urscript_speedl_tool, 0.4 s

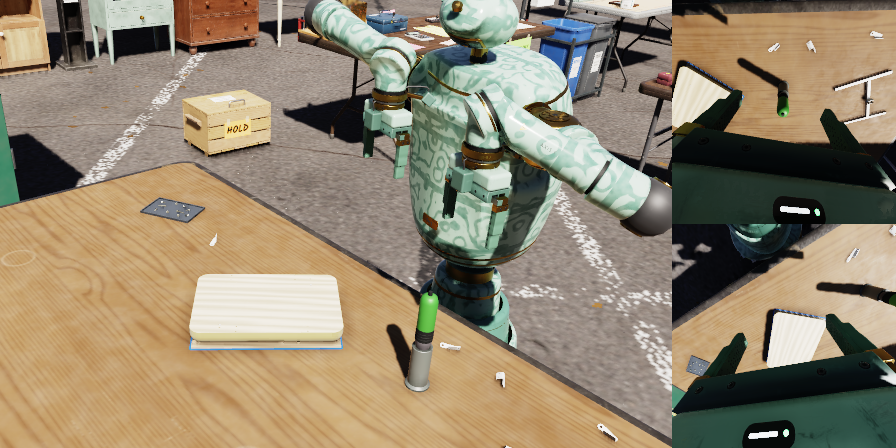R 128 518 1275, 0 100 0, 48 0 -88, 110. L 266 530 1027, 0 100 0, 48 0 -88, 110. Base. Camera 849, 3 47 88, 100 -6 0

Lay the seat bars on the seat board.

speedl(in_tool([0.000, 0.000, 0.000, 0.00, 0.00, 0.00]), a=5) # right
rq_move(0) # right
speedl(in_tool([0.000, 0.000, 0.000, 0.00, 0.00, 0.00]), a=5) # left
rq_move(0) # left
set_base([-0.004, 0.036, -0.020])
